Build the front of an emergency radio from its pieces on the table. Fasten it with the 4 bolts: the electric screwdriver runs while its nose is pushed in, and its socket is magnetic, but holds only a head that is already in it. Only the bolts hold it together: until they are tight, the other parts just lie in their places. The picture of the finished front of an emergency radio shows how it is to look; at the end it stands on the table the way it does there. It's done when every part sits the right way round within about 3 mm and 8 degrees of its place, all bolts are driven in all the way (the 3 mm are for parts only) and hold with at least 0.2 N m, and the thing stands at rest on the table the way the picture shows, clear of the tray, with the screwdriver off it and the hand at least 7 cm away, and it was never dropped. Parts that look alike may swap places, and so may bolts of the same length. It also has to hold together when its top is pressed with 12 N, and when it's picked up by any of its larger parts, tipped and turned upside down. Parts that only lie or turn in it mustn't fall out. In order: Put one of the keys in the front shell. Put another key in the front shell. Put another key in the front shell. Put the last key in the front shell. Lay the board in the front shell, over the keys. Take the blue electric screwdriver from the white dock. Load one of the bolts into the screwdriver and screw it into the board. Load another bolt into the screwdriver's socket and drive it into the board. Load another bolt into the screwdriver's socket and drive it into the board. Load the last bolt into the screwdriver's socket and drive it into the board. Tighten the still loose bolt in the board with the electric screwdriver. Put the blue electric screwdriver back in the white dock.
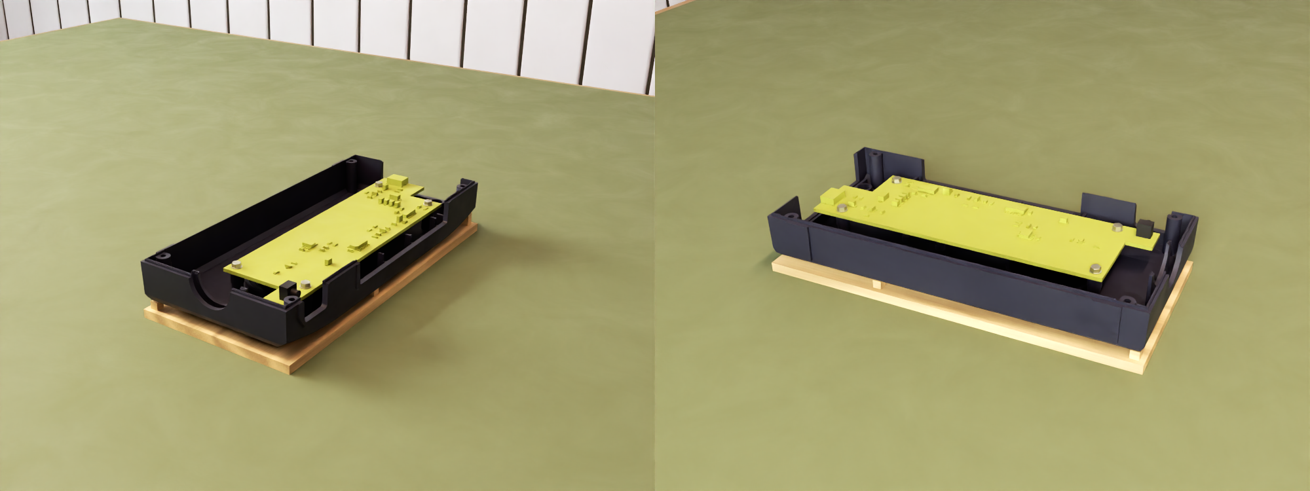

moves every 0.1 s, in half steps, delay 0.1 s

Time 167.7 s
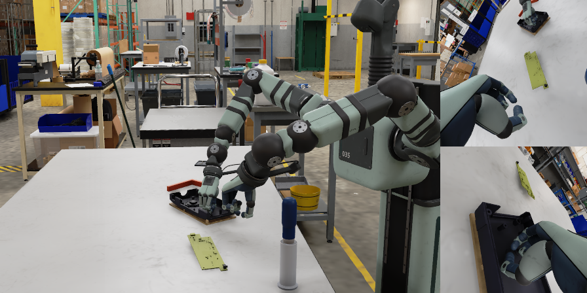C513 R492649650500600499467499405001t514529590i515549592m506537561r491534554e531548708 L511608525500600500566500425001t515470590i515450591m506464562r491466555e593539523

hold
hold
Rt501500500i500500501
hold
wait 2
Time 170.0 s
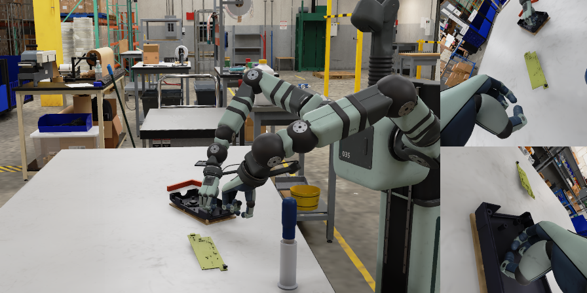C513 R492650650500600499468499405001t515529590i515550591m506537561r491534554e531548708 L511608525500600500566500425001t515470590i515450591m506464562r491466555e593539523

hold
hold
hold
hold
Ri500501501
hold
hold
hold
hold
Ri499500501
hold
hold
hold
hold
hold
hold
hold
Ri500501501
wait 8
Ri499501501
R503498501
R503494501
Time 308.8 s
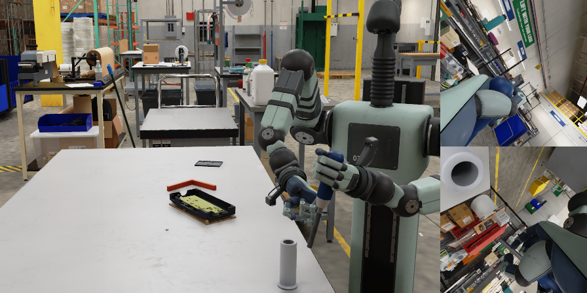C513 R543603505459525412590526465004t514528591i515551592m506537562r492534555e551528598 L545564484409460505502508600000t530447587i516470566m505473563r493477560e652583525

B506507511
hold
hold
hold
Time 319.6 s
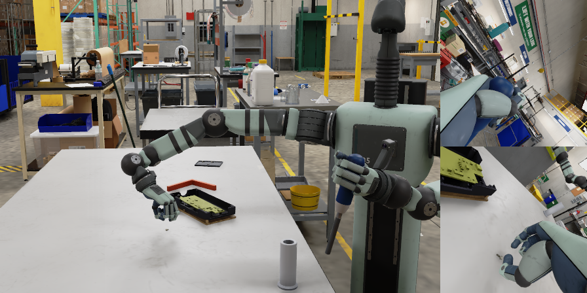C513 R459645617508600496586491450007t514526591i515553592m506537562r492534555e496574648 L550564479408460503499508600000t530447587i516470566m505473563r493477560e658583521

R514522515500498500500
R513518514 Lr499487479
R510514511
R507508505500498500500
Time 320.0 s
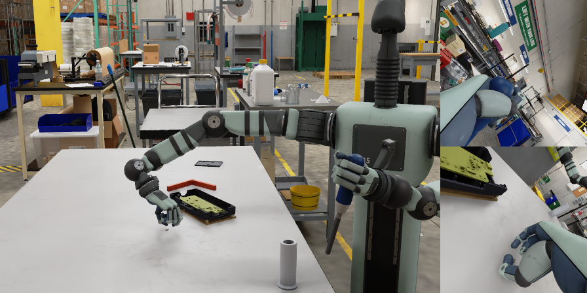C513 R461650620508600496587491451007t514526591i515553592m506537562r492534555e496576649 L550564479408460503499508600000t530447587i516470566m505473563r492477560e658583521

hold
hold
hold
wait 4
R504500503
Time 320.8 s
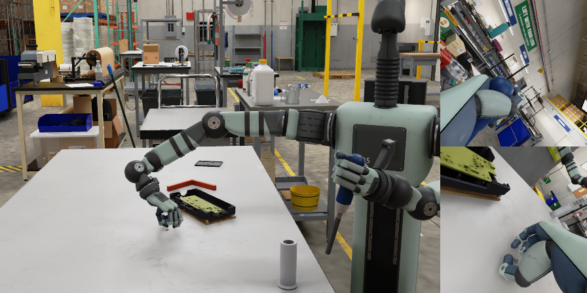C513 R461651620508600496587491452007t514526591i515553592m506537562r492534555e496576649 L550564479408460503499508600000t530447587i516470566m505473563r493477560e658583521

R504502503
R504504503
R505504502
R505502502
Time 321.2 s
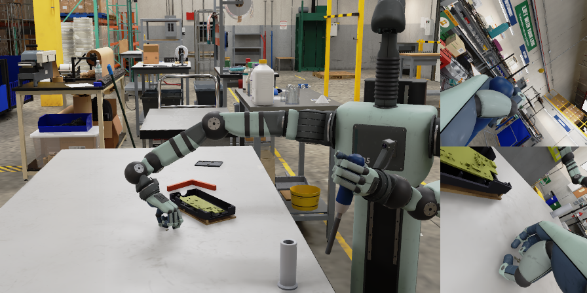C513 R461652620508600496587491452006t514526590i515553592m506537562r492534555e496577649 L550564479408460503499508600000t530447587i516470566m505473563r493477560e658583521

R505502502 Lr500487479
hold
R504502500
hold
R505502502 Lr499487479
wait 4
Rt501500502
R505498502
R504494500
R504488498
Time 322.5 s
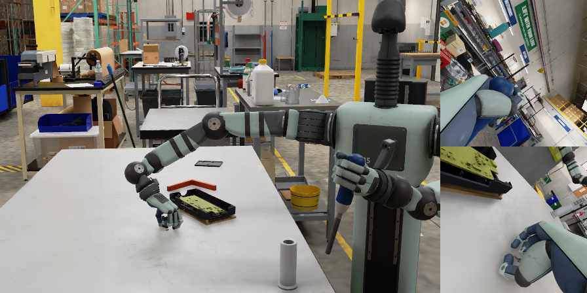C513 R461652620508600496587492452006t515526590i515553592m506537562r492534555e496577649 L550564479408460503499508600000t530447587i516470566m505473563r493477560e658583521

R502486495
R497486490 Lr498487479
R497492488t500500499
R497500490
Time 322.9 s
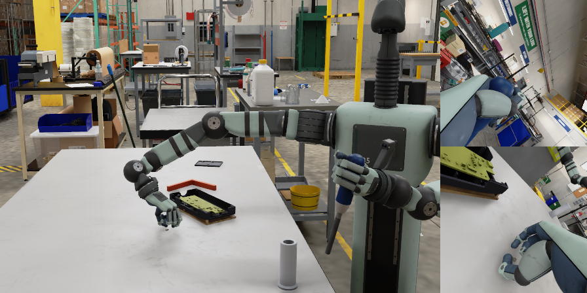C513 R460650619508600496587491452006t515526592i515553592m506537562r492534555e496577648 L550563479408460503499508600000t530447587i516470566m505473563r493477560e658583521

R499506494
R501508497
R503506501 Lr499487479
R503504501
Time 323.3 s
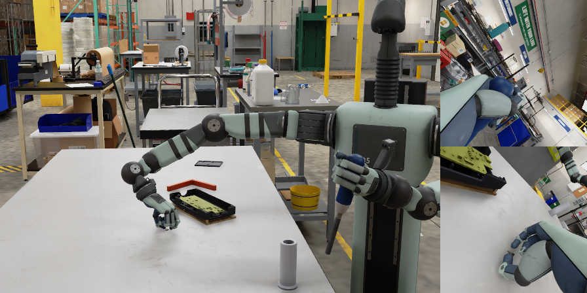C513 R459652617508600496587491452006t515526591i515553592m506537562r492534555e496579646 L550564479408460503499508600000t530447587i516470566m505473563r492477560e658583521

hold
Rt499499501
hold
Rt499501501i500497500 Li501493477
Rt499503501i500495500
R505500502i500495500
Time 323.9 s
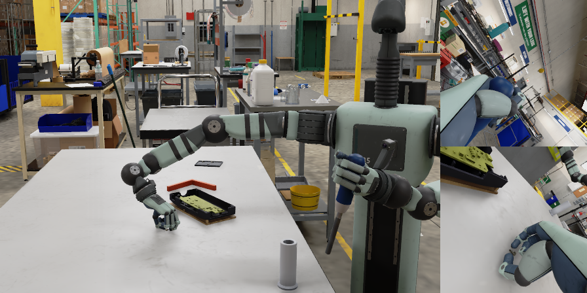C513 R459652617508600496587491452005t515527590i515553592m506537562r492534555e496579646 L550563479408460503499508600000t530447587i516470566m505473563r493477560e658583521

Rt500503501i501495500
Rt500502500i501495500
Rt500502500i500495499
Rt500503500i500495499
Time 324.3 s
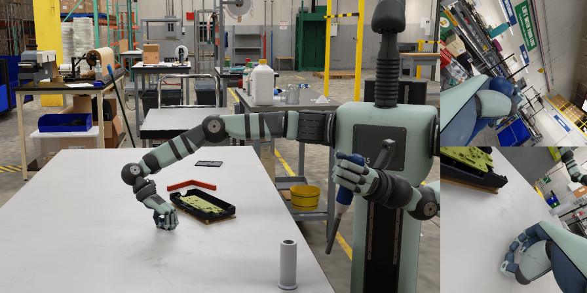C513 R459652617508600496587491452000t514530590i516547592m506537562r492534555e496579646 L550564479408460503499508600000t530447587i517470566m505473563r493477560e658583521

Ri500497500
Rt500503500 Lr500487479
Rt501500500i500499500
Rt501502498i501497498m500500499r500501498
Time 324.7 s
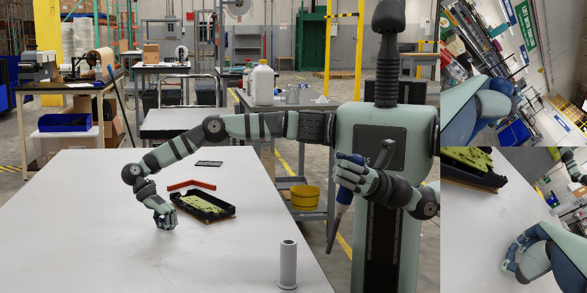C513 R459652617508600496587491452000t514532590i516543592m506537562r492534555e496579646 L550564479408460503499508600000t530447587i517470566m505473563r493477560e658583521

R505498502m500500497r500500497
R504494503t501504499i501496498 Li500493477
R504488503t500504499m500500497r500500498 Lr499487479
R504484500m500500497r500500498
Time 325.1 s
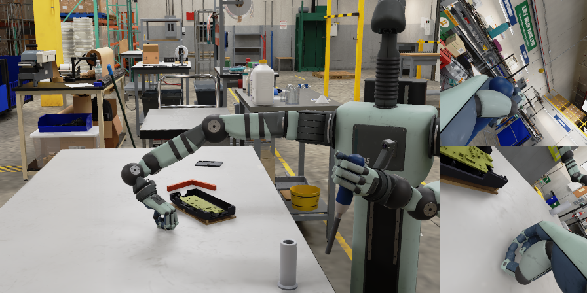C513 R459652617508600496587491452000t515532590i517543591m506537560r492534553e496579646 L550564479408460503499508600000t530447587i517470566m505473563r493477560e658583521

R504484500r500500498
R505484502m500500497r500500498
R505488502r500500498
R505492502m500500498r500501498
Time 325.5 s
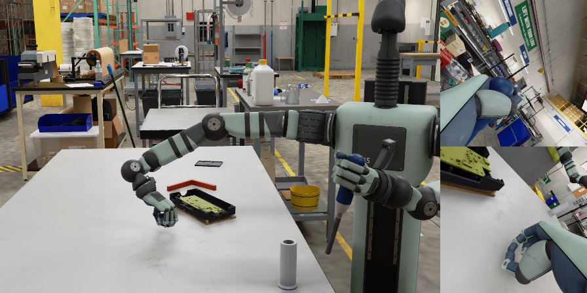C513 R459650617508600496587491452000t515532590i517543592m506537556r492534551e496577647 L550564479408460503499508600000t530447587i516470566m505473563r493477560e658583521

R504494500
Lr498487479
Rr500501499
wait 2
R504496503t501505497i501494496
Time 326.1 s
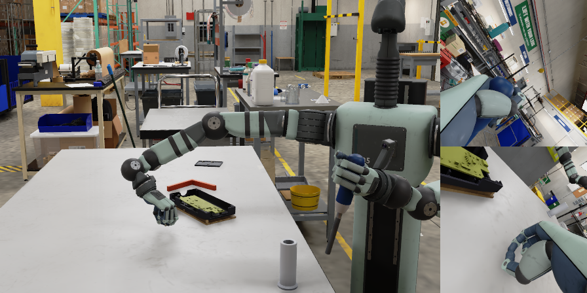C513 R459649617508600496587491452000t515532590i517543592m506537555r492535548e496577647 L550564479408460503499508600000t530447587i516470566m505473563r492477560e658583521

R504494503t501509495i501491494
R504490500t502510494i501490493m500501499
R504484500t502511494r500501499
R505484502
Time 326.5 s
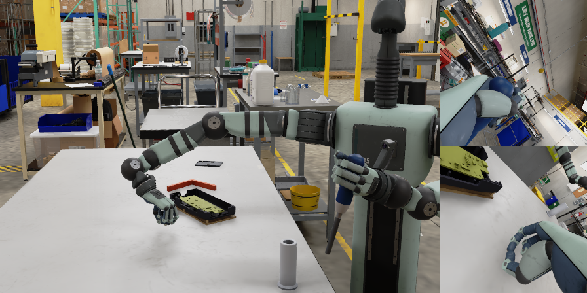C513 R459648617508600496587491452000t514532590i517543592m506537554r492536548e496577647 L550564479408460503499508600000t530447587i516470566m505473563r492477560e658583521

R505490502m500500499 Lr499487479
hold
hold
hold
hold
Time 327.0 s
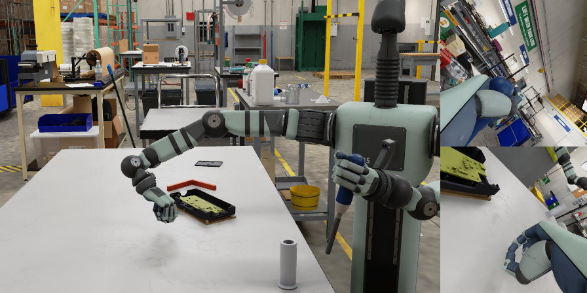C513 R459647617508600496587491452000t514532590i516543592m506538553r492537547e496576648 L550564479408460503499508600000t530447587i516470566m505473563r493477560e658583521

hold
hold
hold
hold
Lr500487480
hold
hold
hold
hold
hold
Lr499487479
hold
hold
hold
hold
hold
Lr498487479
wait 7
Lr499487479
hold
hold
hold
Rt503510495
hold
hold
hold
hold
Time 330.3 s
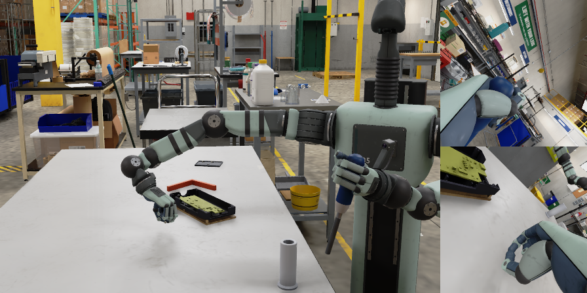C513 R459647617508600496587491452000t515532590i516543592m506538553r492537547e496576648 L550564479408460503499508600000t530447587i516470566m505473563r493477560e658583521

hold
Lr500487479
hold
Rt502510495
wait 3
R505492502 Lr499487479
R505488502
R503484501
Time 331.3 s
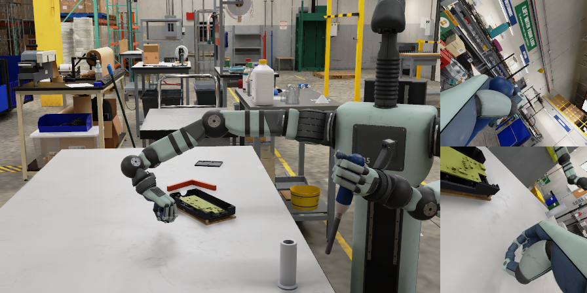C513 R459646617508600496587491452000t515532590i516543592m506538553r492537547e496575648 L550564479408460503499508600000t530447587i516470566m505473563r493477560e658583521

R503478501
R504468500
R505460502
R508450503i502489492
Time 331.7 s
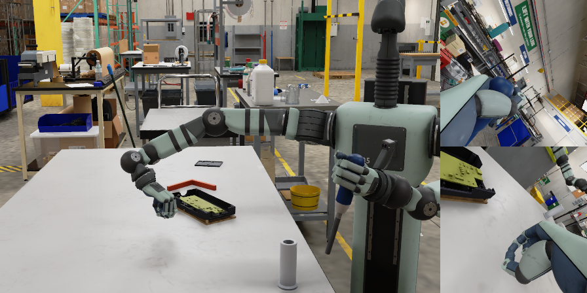C513 R459642617508600496587491452000t515532590i516543592m506538553r492537547e497573648 L550564479408460503499508600000t530447587i516470566m505473563r493477560e658583521

R508446503 Lr498487479
R506448504t501510495
R505458502
R505470502
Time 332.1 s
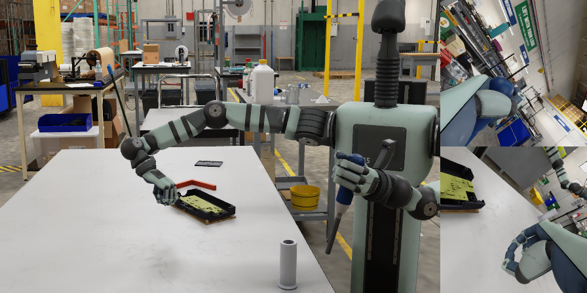C513 R460632617508600496587491452000t515532590i517542592m506538553r492537547e497568651 L550563479408460503499508600000t530447587i516470566m505473563r493477560e658583521

R504482500
hold
hold
hold
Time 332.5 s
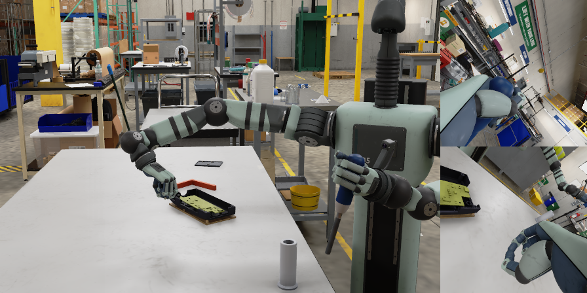C513 R460628617508600496587491452000t515532591i517542592m506538553r492537547e497567651 L550564479408460503499508600000t530447587i516470566m505473563r492477560e658583521

hold
Lr499487479
B499499497
R504496503 B496495488
B491490475
B485484462
B480480451
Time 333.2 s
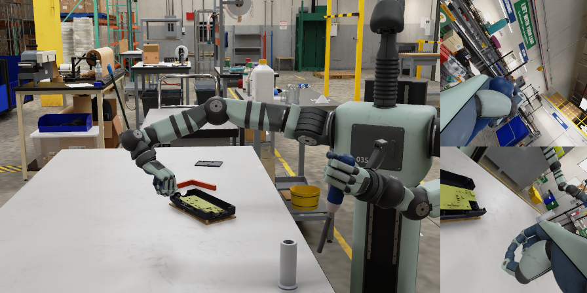C513 R458627625508600496585492448000t515532591i517542592m506538553r492537547e497567659 L544564483409460506503507600000t530447587i516470566m505473563r493477560e653583522

B477476441
B474474433
B472472428
Lr500487479 B470470424
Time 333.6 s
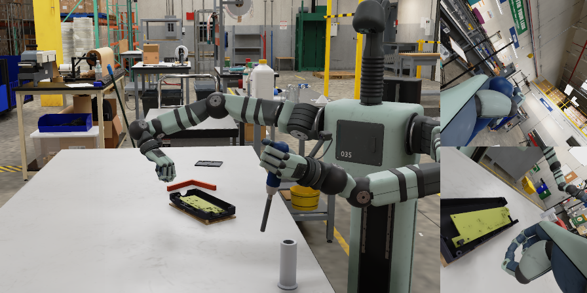C513 R455628667507600495575491435000t515532591i517542592m506538553r492537547e499567693 L515563513411460521520508598000t530447587i516470566m505473563r493477560e630583532

B470470424
B470471425
Lt498490493 B472472429
R507496496501500502500 B475475436
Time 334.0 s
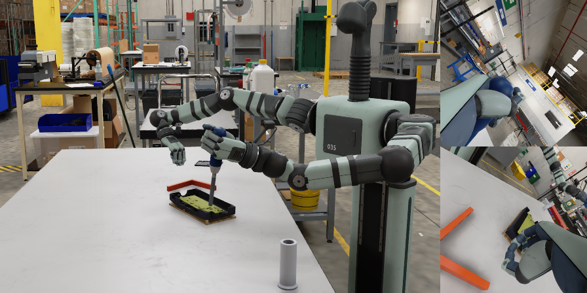C513 R462628723506600493559491419000t515532591i517542592m506538553r492537547e511567738 L485563559418460541542508591000t530447587i516470565m505473563r493477560e602583551

B478478445
Lr499487479 B482482455
B487486466
R505496496 B493492479
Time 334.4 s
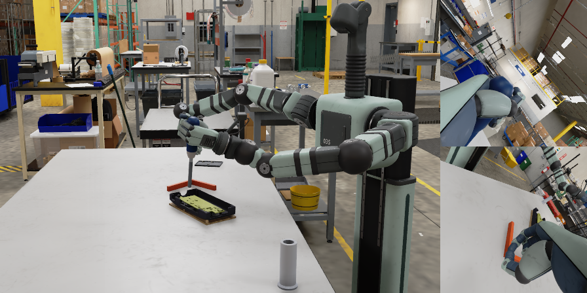C513 R476628763504600492544491411000t515532591i517542592m506538553r492537547e527566769 L471563597426460554556508582000t530447586i516470565m505473563r493477560e584583570

hold
hold
hold
Lr498487479
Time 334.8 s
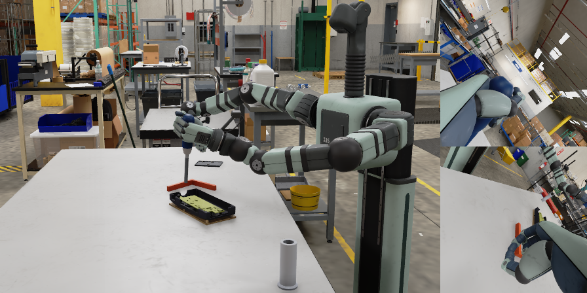C513 R479628770504600492541491409000t515532591i517542592m506538553r492537547e530566775 L469564605428460557559508580000t530447586i516470565m505473563r493477560e581583574

hold
hold
hold
hold
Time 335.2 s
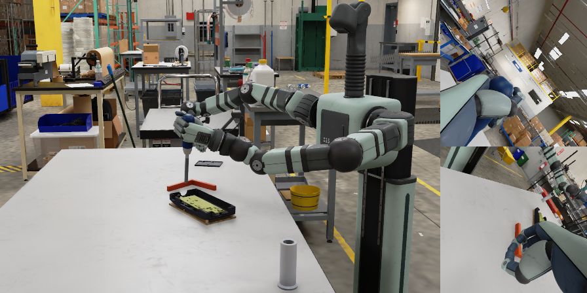C513 R480628770504600492541491409000t515532591i517542592m506538553r492537547e530566775 L469563606428460557559508580000t530447586i516470565m505473563r493477560e581583574

hold
hold
Lt498490494
hold
hold
hold
Lr499487480
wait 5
L504496498
R505496497 L505496496
